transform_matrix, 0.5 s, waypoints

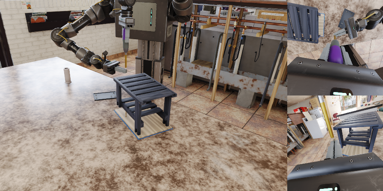R 367 0 184, 17 98 -8, 99 -17 0, 2. L 367 8 370, 2 -3 -100, -71 -70 0, 33. Base. Camera 1478 517 624, -85 -30 -44, -35 94 3
right matrix: 0.018 0.985 0.171 0.367 0.081 -0.171 0.982 0.000 0.997 -0.004 -0.083 0.184; gripper: 0.002
left matrix: 0.704 -0.710 0.025 0.367 -0.709 -0.704 -0.028 0.008 0.037 0.003 -0.999 0.370; gripper: 0.033
base: 0.000 0.000 0.000

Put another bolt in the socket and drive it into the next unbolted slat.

right matrix: 0.018 0.985 0.170 0.367 0.081 -0.171 0.982 0.001 0.997 -0.004 -0.083 0.184; gripper: 0.000
left matrix: 0.705 -0.709 0.025 0.368 -0.709 -0.705 -0.031 0.009 0.039 0.004 -0.999 0.366; gripper: 0.000
